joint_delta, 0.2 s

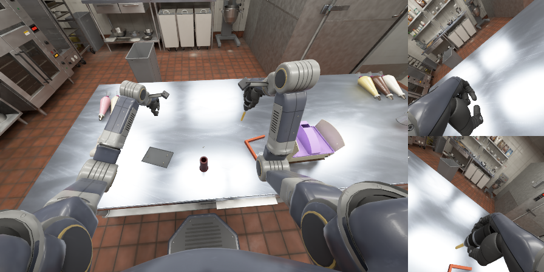R joints 12 47 -10 111 10 -112 5, 524 -218 318, 14 0 -99, 99 0 14, 28, tips 16 27 123, 24 70 125, 6 69 124, -10 43 56, -22 41 51. L joints 24 53 -43 72 24 -77 19, 653 198 171, 0 0 -100, -100 0 0, 3, tips 17 -34 106, 18 -60 108, 6 -43 74, -10 -40 66, -21 -39 59. Torso joints 583. Base. Camera 108 -5 676, 59 -4 -80, -7 -100 0

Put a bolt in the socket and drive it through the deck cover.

R517518513458514523476485t503529489i498485495m500485494r500500500l501499501 L500500500500500500500501t500500500i500500499m500500500l500500500
